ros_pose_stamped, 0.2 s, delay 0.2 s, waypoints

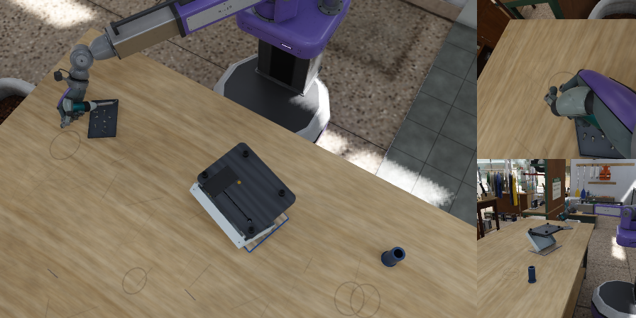R 779 -325 95, 62 64 -45, 34 -74 -58, 0, tips 37 65 101, 19 32 74, 6 29 74, -8 25 71, -22 29 72. Base. Camera 1023 477 1300, -33 -22 -92, -53 85 -2
pose: {position: {x: 0.7789, y: -0.3250, z: 0.0950}, orientation: {x: -0.851, y: -0.037, z: -0.382, w: 0.358}}
gripper: {position: 0.0000}
thumb: {thumb_x: 0.0372, thumb_y: 0.0652, thumb_z: 0.1015}
index: {index_x: 0.0186, index_y: 0.0317, index_z: 0.0740}
middle: {middle_x: 0.0060, middle_y: 0.0287, middle_z: 0.0737}
ring: {ring_x: -0.0083, ring_y: 0.0252, ring_z: 0.0706}
little: {little_x: -0.0218, little_y: 0.0292, little_z: 0.0721}
base: {forward: 0.0000, left: 0.0000, turn_left: 0.000}

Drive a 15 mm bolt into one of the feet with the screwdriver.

pose: {position: {x: 0.7895, y: -0.3208, z: 0.0710}, orientation: {x: -0.866, y: -0.019, z: -0.306, w: 0.395}}
thumb: {thumb_x: 0.0343, thumb_y: 0.0670, thumb_z: 0.1010}
index: {index_x: 0.0186, index_y: 0.0314, index_z: 0.0733}
middle: {middle_x: 0.0054, middle_y: 0.0282, middle_z: 0.0699}
ring: {ring_x: -0.0080, ring_y: 0.0272, ring_z: 0.0519}
little: {little_x: -0.0172, little_y: 0.0281, little_z: 0.0471}
base: {forward: 0.0001, left: 0.0000, turn_left: 0.000}
